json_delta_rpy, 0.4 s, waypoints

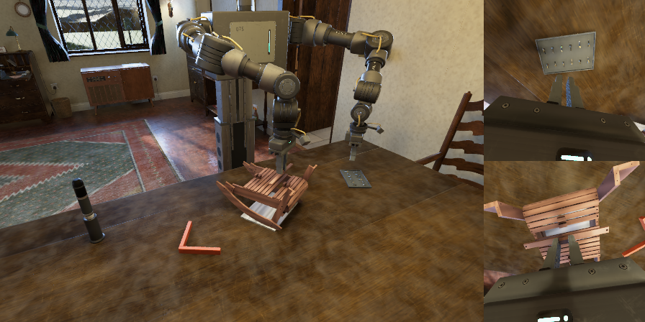R 586 -108 191, 0 0 -100, 54 -84 0, 17. L 505 306 107, 0 0 -100, 68 -73 0, 10. Base. Camera 1287 -552 657, -81 34 -47, 40 92 -2

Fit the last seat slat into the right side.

{"right": {"position": {"x": 1.0, "y": -2.6, "z": -35.8}, "rotation": {"roll": 0.4, "pitch": -0.1, "yaw": 0.1}, "grip": 0.00}, "left": {"position": {"x": 0.0, "y": -1.1, "z": 0.4}}, "base": {"forward": 0.1, "left": 0.0, "turn_left": 0.0}}
